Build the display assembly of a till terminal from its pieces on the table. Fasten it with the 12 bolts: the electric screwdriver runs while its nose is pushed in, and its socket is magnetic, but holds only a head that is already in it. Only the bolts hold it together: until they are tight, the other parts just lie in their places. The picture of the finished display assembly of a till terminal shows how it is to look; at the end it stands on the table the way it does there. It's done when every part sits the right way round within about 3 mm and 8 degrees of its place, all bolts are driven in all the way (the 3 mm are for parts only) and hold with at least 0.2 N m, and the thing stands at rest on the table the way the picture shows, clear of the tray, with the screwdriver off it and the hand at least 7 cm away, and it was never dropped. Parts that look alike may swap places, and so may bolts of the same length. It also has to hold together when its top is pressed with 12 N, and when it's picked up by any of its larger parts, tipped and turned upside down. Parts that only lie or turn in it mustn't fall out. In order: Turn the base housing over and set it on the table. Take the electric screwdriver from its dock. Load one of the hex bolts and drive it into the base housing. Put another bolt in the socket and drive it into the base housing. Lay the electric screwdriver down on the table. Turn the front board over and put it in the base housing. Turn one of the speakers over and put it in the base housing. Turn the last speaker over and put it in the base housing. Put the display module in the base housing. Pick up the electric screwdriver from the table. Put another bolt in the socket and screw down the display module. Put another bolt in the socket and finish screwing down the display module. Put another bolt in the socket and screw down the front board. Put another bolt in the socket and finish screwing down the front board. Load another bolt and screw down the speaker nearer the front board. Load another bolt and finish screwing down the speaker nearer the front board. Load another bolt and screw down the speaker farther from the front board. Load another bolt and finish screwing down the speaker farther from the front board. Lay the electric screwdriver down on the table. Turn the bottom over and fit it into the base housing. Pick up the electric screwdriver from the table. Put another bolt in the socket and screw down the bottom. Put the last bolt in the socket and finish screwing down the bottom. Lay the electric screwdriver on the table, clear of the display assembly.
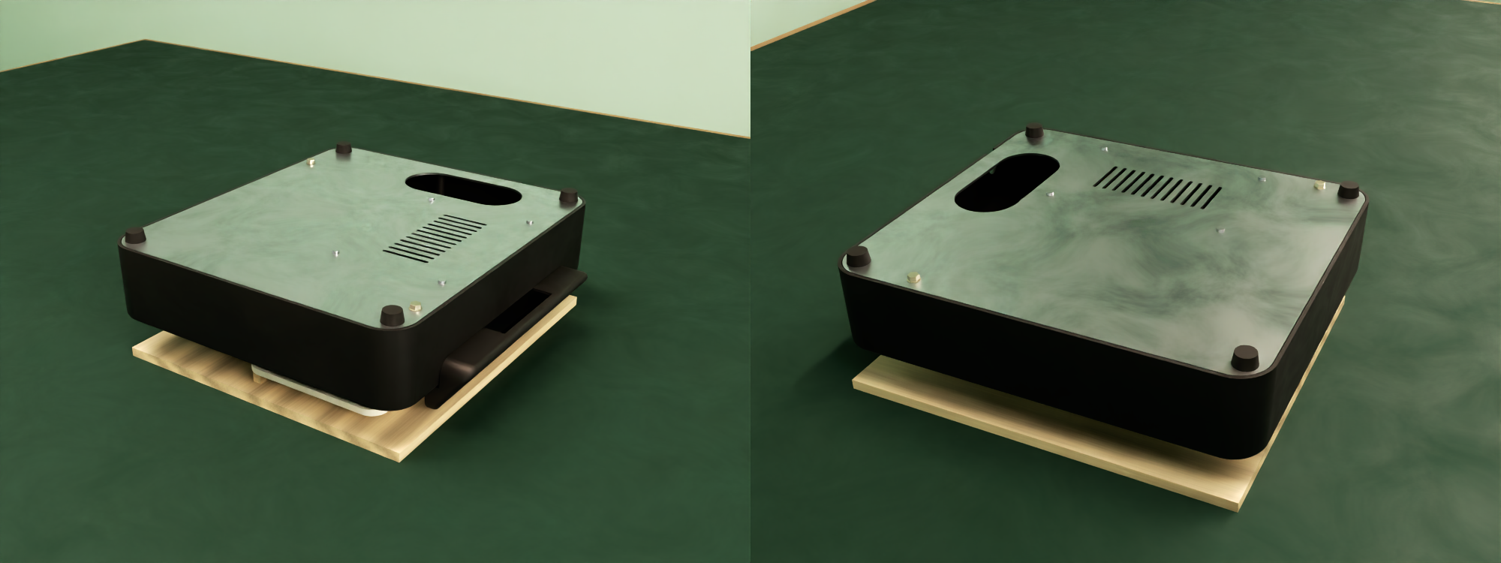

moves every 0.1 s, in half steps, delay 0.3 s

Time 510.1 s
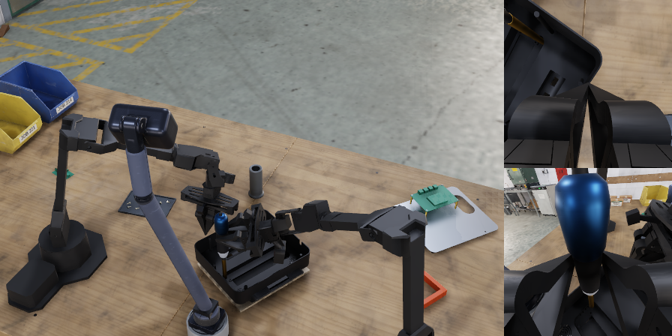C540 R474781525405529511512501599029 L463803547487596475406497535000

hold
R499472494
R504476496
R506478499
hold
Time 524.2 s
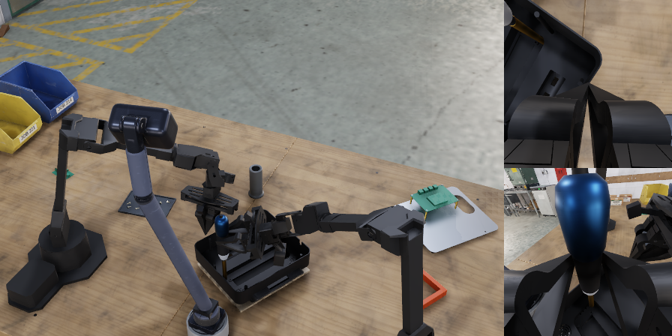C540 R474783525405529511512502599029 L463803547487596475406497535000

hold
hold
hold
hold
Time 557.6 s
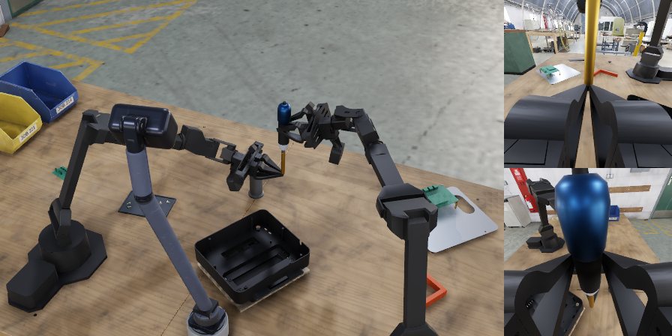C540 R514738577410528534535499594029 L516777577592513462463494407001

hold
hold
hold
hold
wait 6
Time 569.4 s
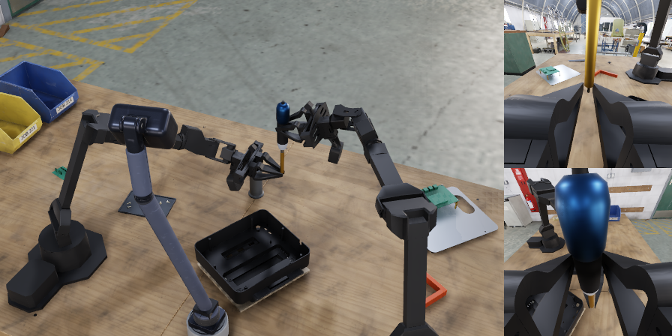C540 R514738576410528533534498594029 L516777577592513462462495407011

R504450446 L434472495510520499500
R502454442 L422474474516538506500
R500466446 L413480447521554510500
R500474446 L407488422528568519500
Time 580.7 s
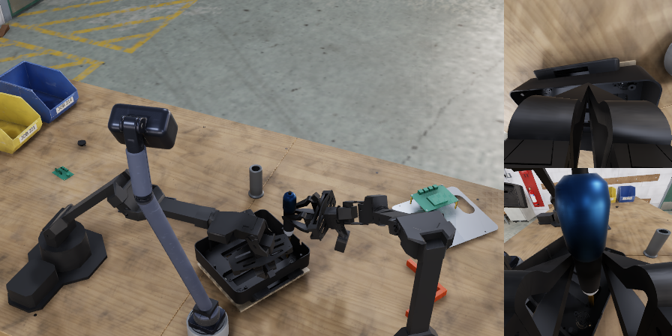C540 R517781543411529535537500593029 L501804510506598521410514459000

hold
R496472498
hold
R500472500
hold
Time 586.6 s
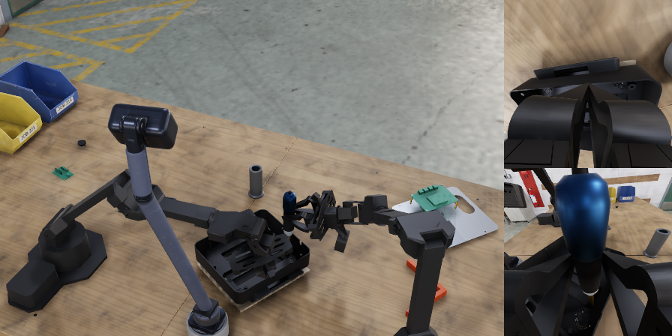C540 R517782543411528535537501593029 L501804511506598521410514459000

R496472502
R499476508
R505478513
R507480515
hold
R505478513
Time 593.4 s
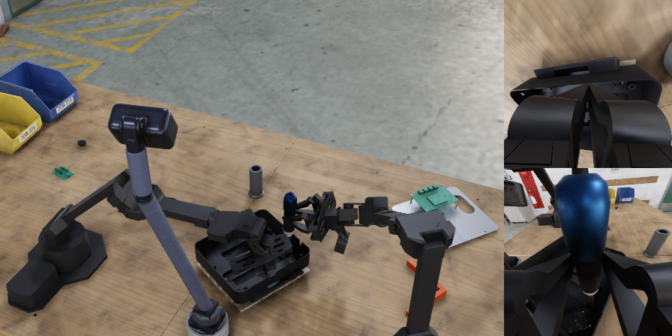C540 R517782543411527536538500593029 L501804511506598521410514459000

R500500498
R500500498
R500500496
R500502496
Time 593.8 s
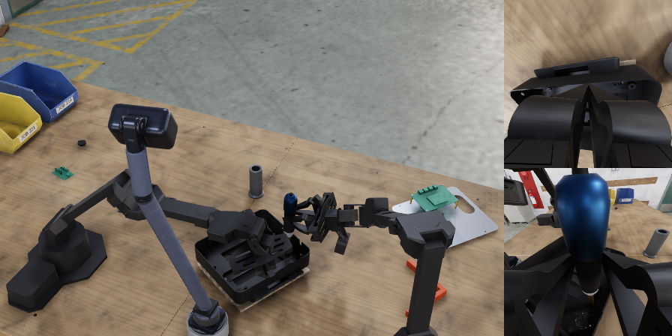C540 R517782543411527537538500593029 L501804511506598521410514459000

R501504494
R501504494
R499504494
R500506496
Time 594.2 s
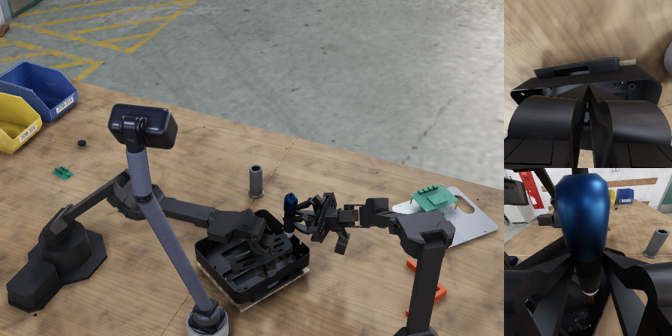C540 R517782543411526536538500593029 L501804511506598521410514459000

R502506498
hold
R502506500
R502508500
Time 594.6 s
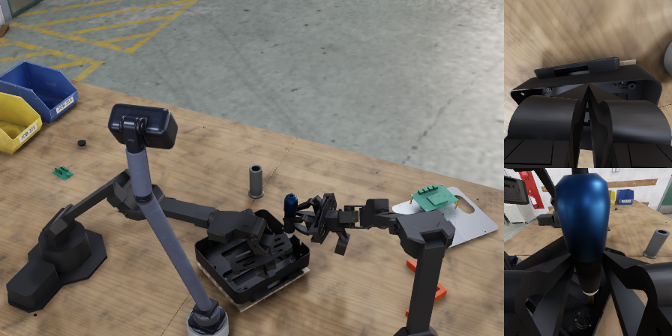C540 R517782543411526537538499593029 L501804511506598521410514459000

R500510500498500498500
R500510500
R500512500496500496500
hold
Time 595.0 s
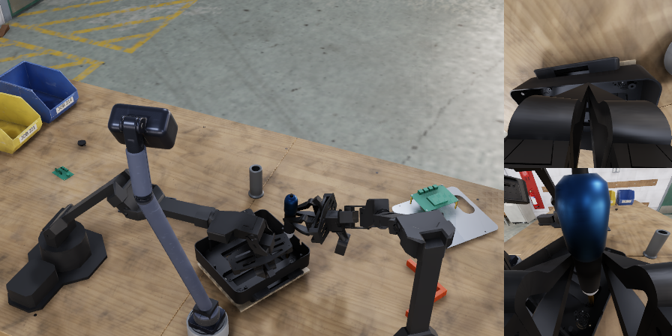C540 R517783543411526536537499593029 L501804511506598521410514459000

R498512502
R500512502494500495500
R500512502
R498512502
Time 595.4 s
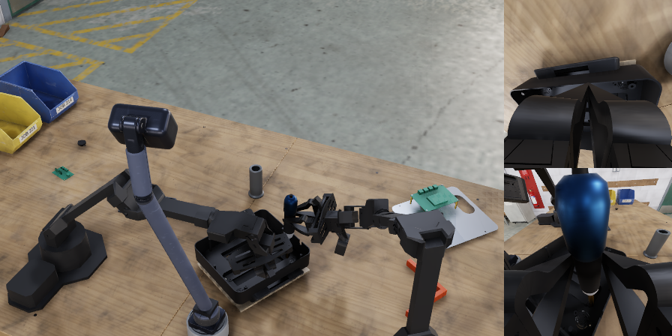C540 R517783543411526536537499593029 L501804511506598521410514459000

R500512502494498495500
R498512502
hold
R498514500496500496500
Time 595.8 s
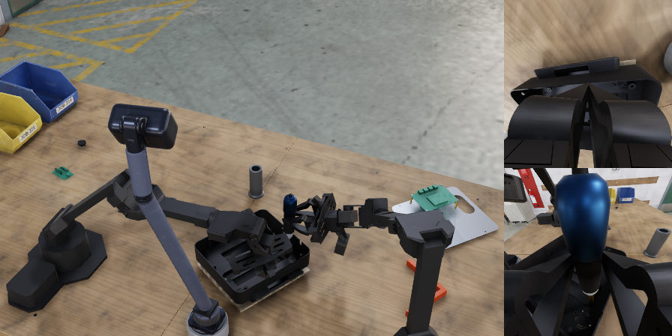C540 R517783543411527536538500593029 L501804511506598521410514459000

hold
R500514500496500496500
hold
L506470503499500492500
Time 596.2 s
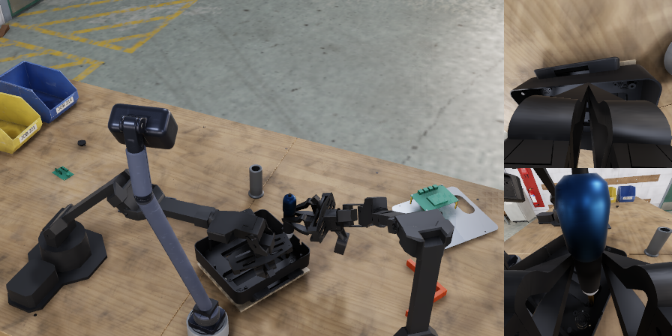C540 R517783543411528536537500593029 L501804511506598521410514459000

L506468503497500490500
L506470503
L506470503
L504472502497498492500
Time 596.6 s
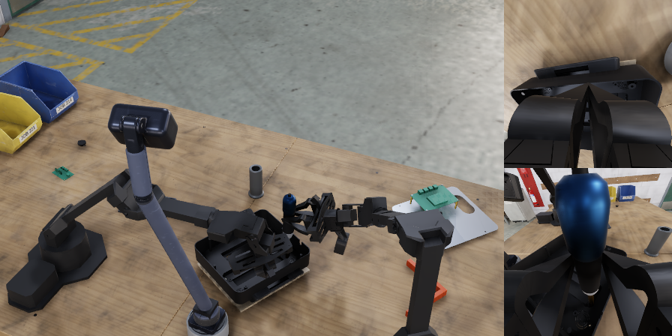C540 R517783543411528536537500593029 L501804511506598521410514459000

L504484502496498496500
L502486504
hold
L502486504
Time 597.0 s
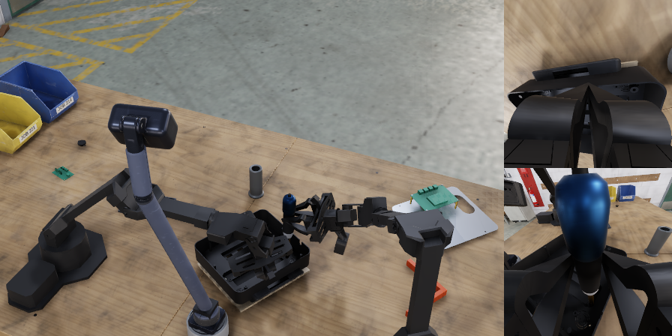C540 R517784543411529536537500593029 L501805511507598521410515460000

hold
hold
hold
hold
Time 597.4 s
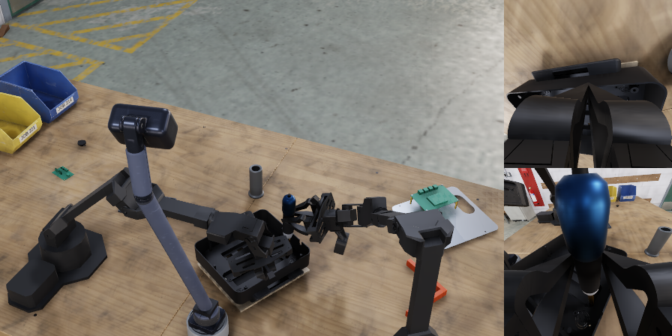C540 R516784543411529535537500593029 L501806511507598520410515459000

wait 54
R502500498500500498500 L502490502500498498500
R500480498506500501500 L502498500500500500500
R498462500510500503500 L502502500
R498446502514500505500
R496440504516500506500 L502502500502500500500
R496434504
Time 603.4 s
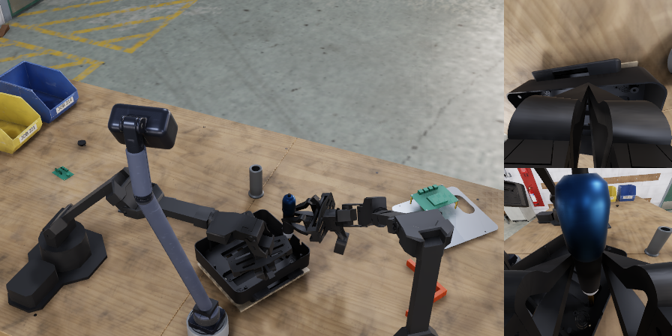C540 R517783543411529535537500593029 L501806511507598520410515459000

R496428504514500503500
R496432502510500503500
R498432500 L504480500498500498500
R500422498 L506446501496500496514
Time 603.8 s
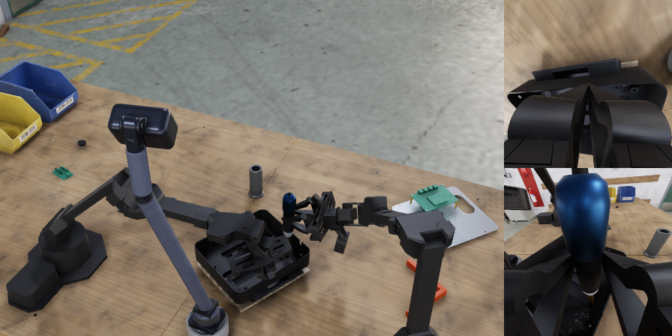C540 R517781543411528536537499593029 L501806511507598521410515459000

R500398498510498503500 L495424510497498494507
R502374498 L475416526495496493509
R506380505519492492500 L447422545495494493500
R512412517529482475500 L423432564494492495508
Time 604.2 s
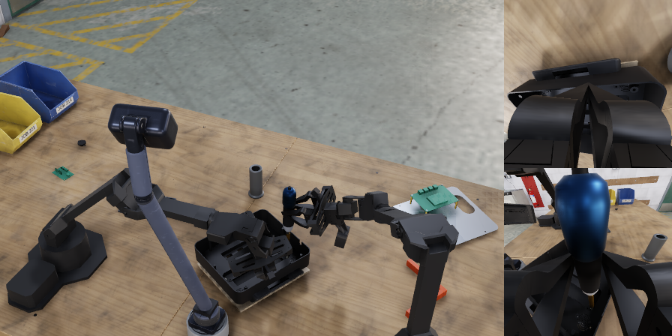C540 R517776543411528536537500593029 L501805511507598521410515460000

R521454532543470456500 L408452577494490497500
R528490543552460441500 L397468584494490499500
R533522550559452432500 L391474587494490499500
R537538552562446428500 L389474587494490499500
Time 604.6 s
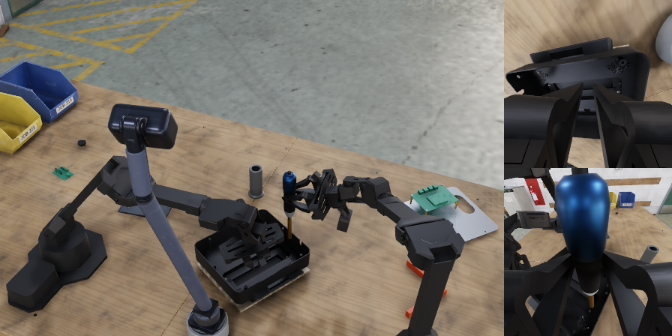C540 R517764543411531533533495594029 L494798516505598520410513458013

R539546554562442426500 L391476587494492499500
R540552556560440426500 L391478585494492499500
R540558558558436426500 L393482584494492499500
R538562558556432425500 L391486579494490499500
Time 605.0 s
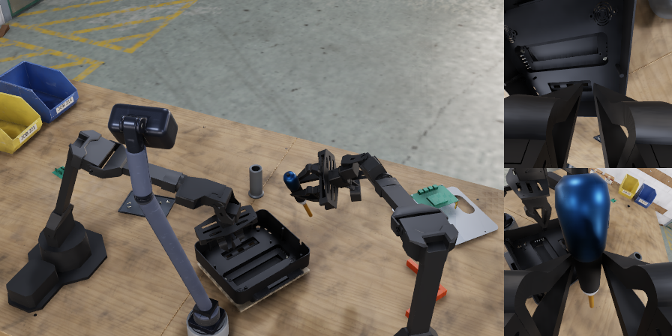C540 R521768550419555523500461592029 L477798530500598518412509452013

R538568560554430425500 L391488579494490499500
R540574564552428425500 L393492582494490499500
R539578566548428426500 L393492582494490497500
R538578564543430430500 L393494582492490497500
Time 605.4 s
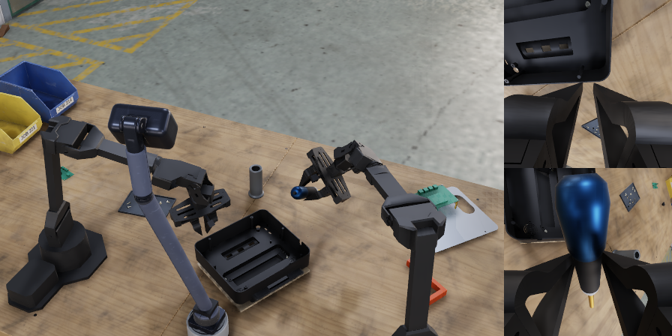C540 R529780558441579518450447568029 L459797544496599515414504448013

R532568560539438436500 L393496580492490497500
R527556553532446445500 L398498578494490497500
R522550544527456456500 L398500578494488497500
R517552534519466468500 L396502578494488495500
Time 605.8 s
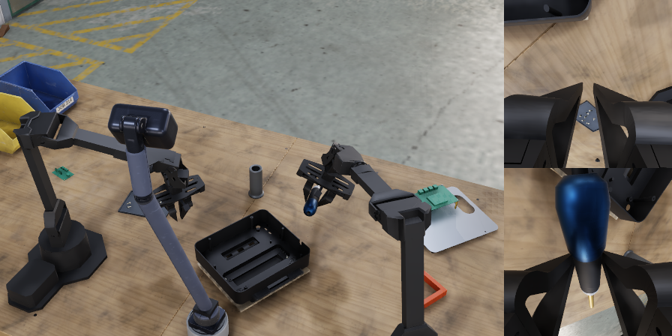C540 R536796567470593520410465526029 L442798557493599512417501444013

R511556525514478479500 L395502582494488495500
R507562515 L395502582497488494500
R503552510507496495500 L397502582497488494500
R499536508 L397504582497486494500
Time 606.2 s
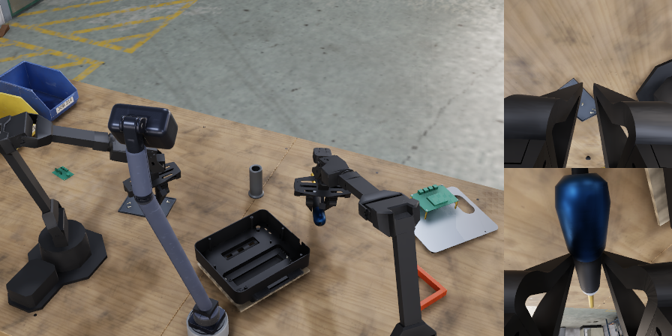C540 R540808573490596527401490497029 L425799571492599507420498440013

R497516506 L395508584497486494500
L395514582496486496500
L395514586496486496500
L398510590499486494500
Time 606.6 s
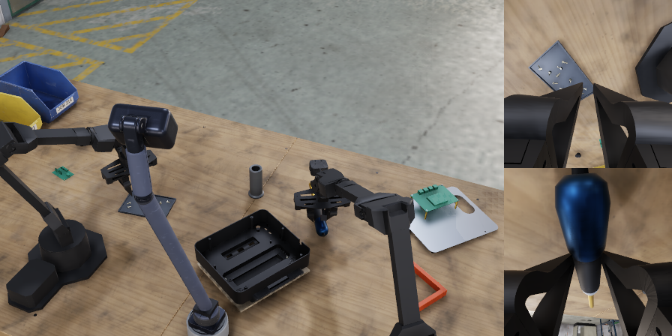C540 R542820574494596528400496492029 L408800584493600504423497436013

L398508594501486494500
L400506596503486492500
L399504598505486492500
L400506596505484494500
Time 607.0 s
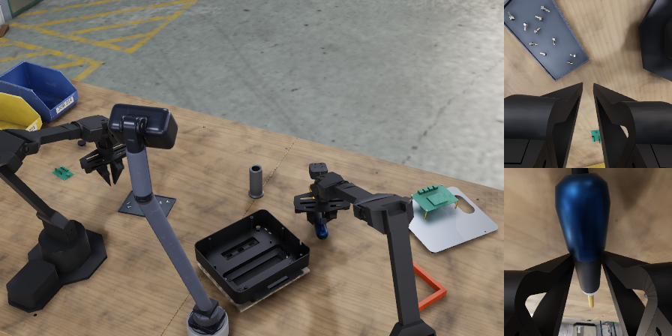C540 R542821574494596528400496492029 L391803598494600500427496431013

L398506596505484494500
L397506598505486494500
L394508598505486494500
L392510597504486496500
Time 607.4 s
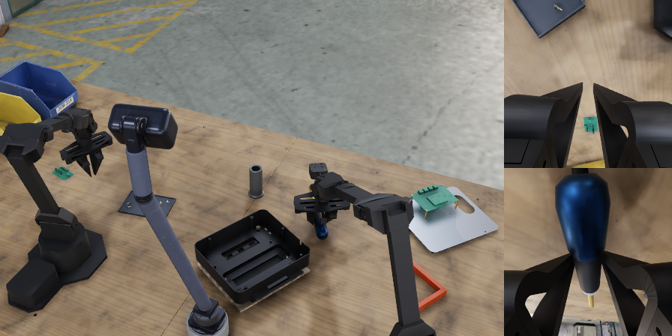C540 R542821574494596528400496492029 L374805612498600499432498427013

L396512592504488496500
L403512585504488496500
L418522572
L438536558504492498500
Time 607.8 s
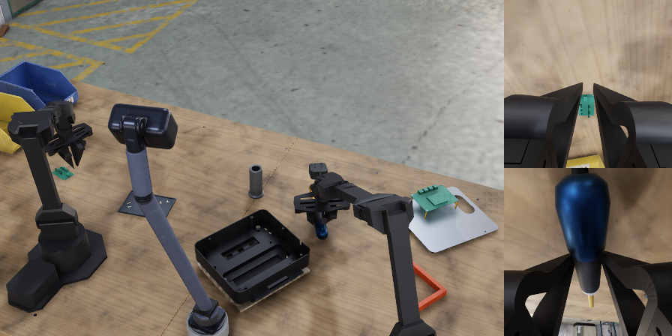C540 R542821574494596528400496492029 L358808626501600499438499422013

L460540540
L479534526
L490520517
L495508514
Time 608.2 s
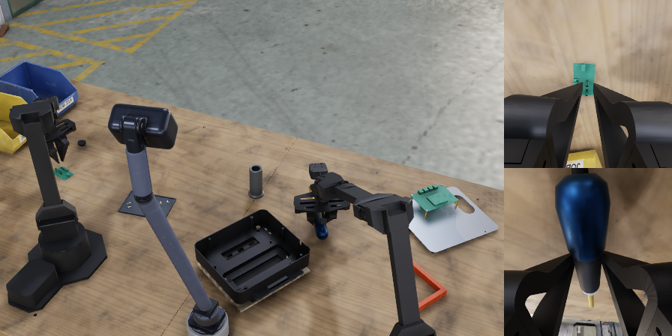C540 R542822574494596528400496492029 L344813636502600498442500419013

hold
hold
hold
hold
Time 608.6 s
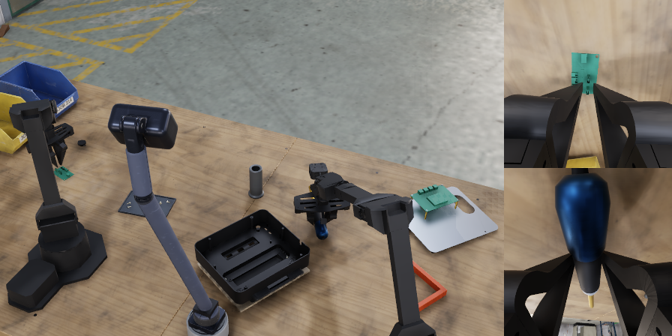C540 R542822574494596528400496492029 L342818639503600499443501418013

hold
hold
hold
hold
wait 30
